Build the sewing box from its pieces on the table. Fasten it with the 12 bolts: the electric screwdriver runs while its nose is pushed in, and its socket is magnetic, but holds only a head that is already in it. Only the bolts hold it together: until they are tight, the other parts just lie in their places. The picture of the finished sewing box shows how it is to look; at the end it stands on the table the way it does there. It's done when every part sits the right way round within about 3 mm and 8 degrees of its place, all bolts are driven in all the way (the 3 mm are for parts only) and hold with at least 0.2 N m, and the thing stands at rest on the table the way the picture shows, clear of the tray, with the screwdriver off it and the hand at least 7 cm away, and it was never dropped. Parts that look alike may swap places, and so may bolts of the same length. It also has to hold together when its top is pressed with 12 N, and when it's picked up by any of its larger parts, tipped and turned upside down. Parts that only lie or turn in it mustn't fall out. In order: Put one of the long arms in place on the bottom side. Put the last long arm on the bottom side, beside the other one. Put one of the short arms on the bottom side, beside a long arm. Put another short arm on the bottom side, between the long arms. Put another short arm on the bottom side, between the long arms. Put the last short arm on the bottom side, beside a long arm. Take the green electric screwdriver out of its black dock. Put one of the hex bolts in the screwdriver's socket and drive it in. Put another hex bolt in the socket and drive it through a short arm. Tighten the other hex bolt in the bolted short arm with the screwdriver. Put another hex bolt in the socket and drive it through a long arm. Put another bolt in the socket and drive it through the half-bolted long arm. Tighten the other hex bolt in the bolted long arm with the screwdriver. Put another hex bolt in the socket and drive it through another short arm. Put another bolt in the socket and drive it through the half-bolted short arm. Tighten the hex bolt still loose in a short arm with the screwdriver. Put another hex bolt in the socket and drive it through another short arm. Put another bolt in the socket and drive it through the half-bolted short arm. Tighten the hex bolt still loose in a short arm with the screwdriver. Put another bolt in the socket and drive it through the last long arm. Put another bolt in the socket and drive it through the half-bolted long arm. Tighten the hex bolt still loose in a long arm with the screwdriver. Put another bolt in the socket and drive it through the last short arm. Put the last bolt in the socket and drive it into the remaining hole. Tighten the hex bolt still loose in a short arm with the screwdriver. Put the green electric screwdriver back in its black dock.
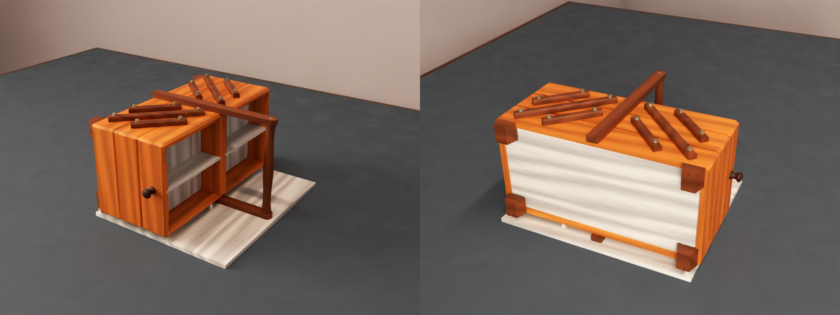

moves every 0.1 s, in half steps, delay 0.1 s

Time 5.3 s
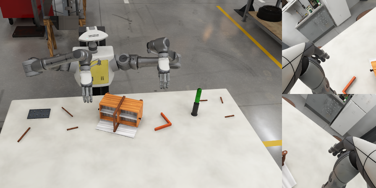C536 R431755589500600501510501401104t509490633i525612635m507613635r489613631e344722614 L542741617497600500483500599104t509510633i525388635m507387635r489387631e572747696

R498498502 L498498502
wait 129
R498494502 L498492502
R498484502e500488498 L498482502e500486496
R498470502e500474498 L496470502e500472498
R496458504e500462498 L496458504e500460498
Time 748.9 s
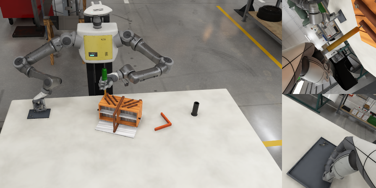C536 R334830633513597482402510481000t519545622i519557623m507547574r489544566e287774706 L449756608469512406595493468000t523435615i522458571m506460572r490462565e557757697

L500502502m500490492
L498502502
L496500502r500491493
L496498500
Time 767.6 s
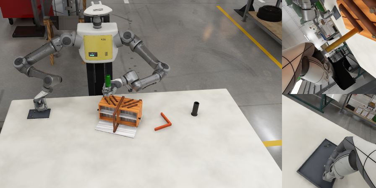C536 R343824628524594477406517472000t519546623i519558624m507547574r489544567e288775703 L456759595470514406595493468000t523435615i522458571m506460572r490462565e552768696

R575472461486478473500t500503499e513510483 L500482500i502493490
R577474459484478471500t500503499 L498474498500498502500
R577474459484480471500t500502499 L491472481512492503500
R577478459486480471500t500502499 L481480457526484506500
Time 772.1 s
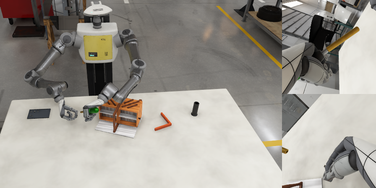C536 R412800590591541493468559426000t519546622i519557624m507547574r489544567e315785678 L437777549493576436588536533000t523435615i522458571m506460572r489462565e507746663

R513470487t499502499 L484530529
R508480495t499502499 L486528527502502500500
R506490500t499502499 L491518519r500491493
Rt499502499 L495508514
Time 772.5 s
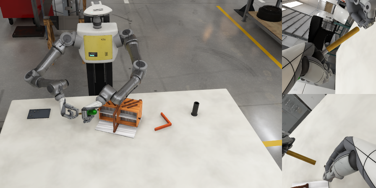C536 R414795587591541493468559426000t519546622i519557624m507547574r489544567e317783675 L433784554492577436588535532000t523435615i522458571m506460572r489462565e509748664

Rt499503499
Rt499503499 L502496506
R502496502t499502499
Rt499502499
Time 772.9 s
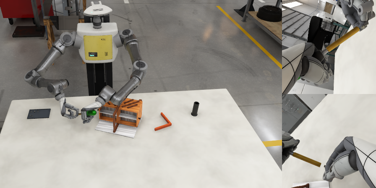C536 R414794587591541493468559426000t519546622i519557624m507547574r489544567e317783675 L433785555492577436588535532000t523435615i522458571m506460572r490462565e509748664

Rt499502499 Li501493490
Rt499502499
Rt499502499 Lr499491493
Rt499502499
Rt499502499
Rt499502499
Rt499502499
Rt499503499
Rt499503499
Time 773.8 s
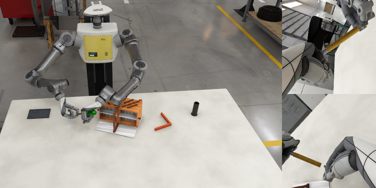C536 R414794587591541493468559426000t519546622i519557624m507547574r489544567e317783675 L433785555492577436588535532000t523435615i522458571m506460572r490462565e509748664

Rt499502499
Rt499502499i501497498
Rt499502499
Rt499503499 Lr498491493
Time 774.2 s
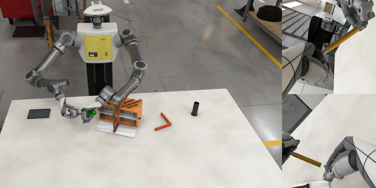C536 R414794587591541493468559426000t519545622i520557624m507548574r489544567e317783675 L433785555492577436588535532000t523435615i522458571m506460572r490462565e509748664

Rt499503499i500498499
Rt499503499
Rt499503499
R502496502500500498500t499503499
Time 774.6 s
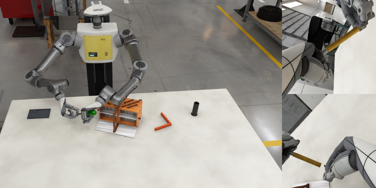C536 R414794587591540493468559426000t519546623i519557624m507548574r489544567e317783675 L433785555492577436588535532000t523435615i522458571m506460572r489462565e509748664

R502492502507496492500t499502499
R502492502511492487500t499502499e497486492
R502492502513492487500t499502499 Lr500491492
R500496500513494489500t499502499
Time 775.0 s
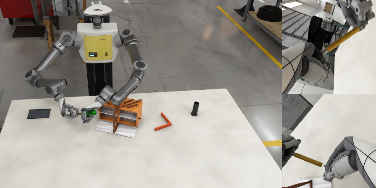C536 R415793587594533499476566429000t519546622i519557624m507548574r489544567e316781674 L433785555492577436588535532000t523435615i522458571m506460572r489462565e509748664

Rt499502499
Rt499502499 Lr499491493
Rt499502499
Rt499502499
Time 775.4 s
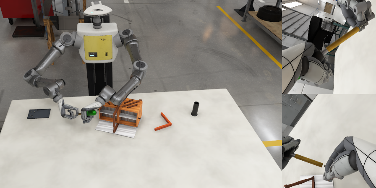C536 R415793587595531502479569431000t519546622i519557624m507548574r489544567e316781673 L433785555492577436588535532000t523435615i522458571m506460572r490462565e509748664

Rt499502499
Rt499502499
Rt499502499
Rt499502499
Rt499502499
Rt499503499
Rt499503499
Rt499502499
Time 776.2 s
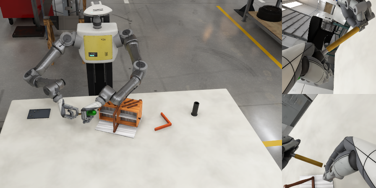C536 R415793587595531502479569431000t519546622i519557624m507548574r489544567e316781673 L433785555492577436588535532000t523435615i522458571m506460572r490462565e509748664

Rt499502499
Rt499502499
Rt499502499
Rt499502499
Rt499502499
R502496502t499503499
R504496502498502502500t499503499
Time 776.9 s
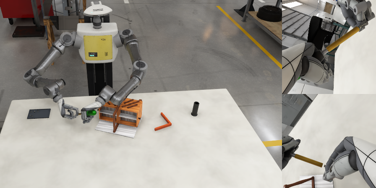C536 R415793587595531502479569431000t519546622i519557624m507548574r489544567e316781673 L433785555492577436588535532000t523435615i522458571m506460572r490462565e509748664

R506496502t499503499
R504496502498502502500t499502499
R504494502t499502499
Rt499502499
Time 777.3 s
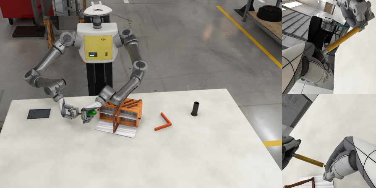C536 R415793587595532500477568430000t519546622i519557624m507548574r489544567e316781673 L433785555492577436588535532000t523435615i522458571m506460572r490462565e509748664

R504496500t499502499
Rt499502499
R502496502498502504500t499502499
R502494504491508509500t499503499
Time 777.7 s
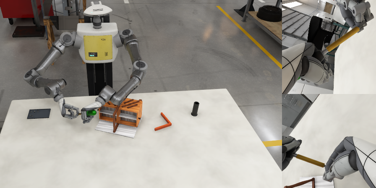C536 R416792587594533499476567430000t519546622i519557624m507548574r489544567e317781673 L433785555492577436588535532000t523435615i522458571m506460572r490462565e509748664

R502494504496506506500t499503499 Lr498491493
R502498502507494492500t499502499
R500498500511486485500t499502499 Lm501490492
R500498500511486487500t499502499 Lr499491493
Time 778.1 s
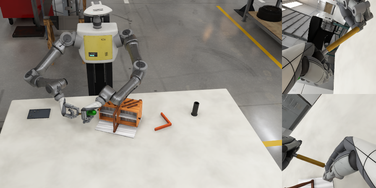C536 R416792587595532500477568430000t519546622i519557624m507548574r489544567e317781673 L433785555492577436588535532000t523435615i522458571m506460572r489462565e509748664

R502498504t499502499 Li500493490
R504496506498502504500t499502499
R504496506493508508500t499503499 Lm500490492
R504498504493508508500t499503499
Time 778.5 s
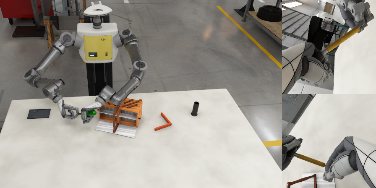C536 R416792587595530502480570431000t519546622i519557624m507548574r489544567e317780673 L433785555492577437588535532000t523435615i522458571m506460572r489462565e509748664

R504500500496504504500t499503499
R502500498t499502499
R500498498t499502499
Rt499502499 Lm500490492
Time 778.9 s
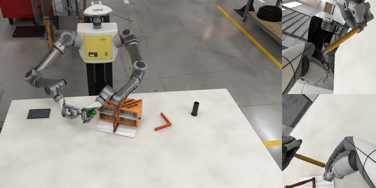C536 R416792586595532500477568430000t519546622i520557624m507548574r489544567e317781673 L433785555492577436588535532000t523435615i522458571m506460572r489462565e509748664

R500496502t500503499
R498494502t500503499 Lr500491493
R500494504498502504500t500503499
R500494504494506506500t500503499
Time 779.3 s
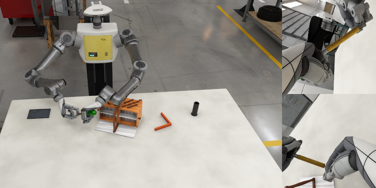C536 R416792586594533500476567430000t519546623i519557624m507548574r489544567e317780673 L433785555492577436588535532000t523435615i522458571m506460572r490462565e509748664

R502494506491510509500
R503494508489512511500 Lr499491493
R504496506 Lm499490492
R504500502502498498500
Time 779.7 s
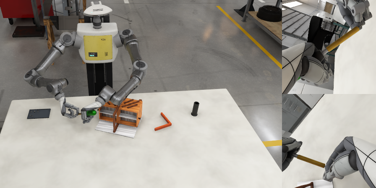C536 R416792586592538491467561428000t519546623i519557624m507548574r489544567e317782673 L433785555492577437588535532000t523435615i522458571m506460572r490462565e509748664

R502502498511488489500
R500502498515482483500
R498500500515482483500e499480488
R500498500513484485500 Li501493489m500490492
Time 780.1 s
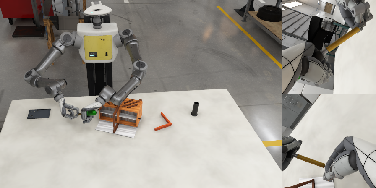C536 R416792586595530503480570431000t519546623i519557624m507548574r489544567e316779672 L433785555492577436588535532000t523435615i522458571m505460572r490462565e509748664

hold
R502498504498504504500t500503499
R502498506491510509500t500503499
R499500508489510511500
